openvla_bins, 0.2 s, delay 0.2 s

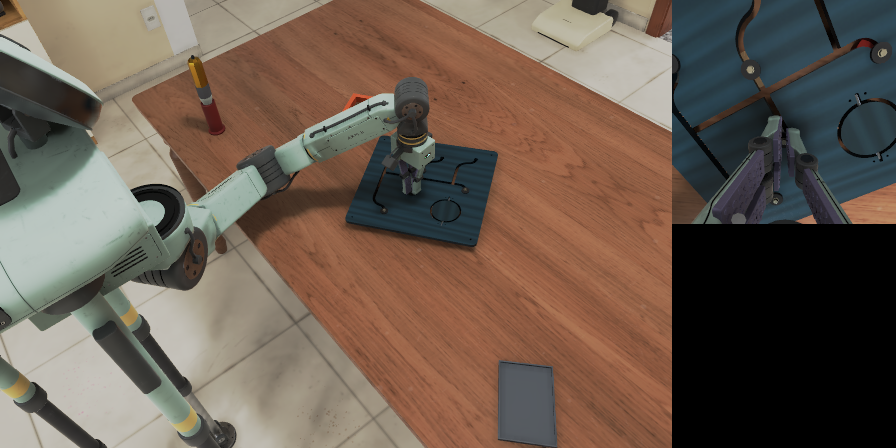R 180 -89 1328, 12 64 76, 68 51 -53, 4. Base. Camera 1014, -11 -64 -76

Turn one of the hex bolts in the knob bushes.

128 128 128 128 128 128 0 128 128 128
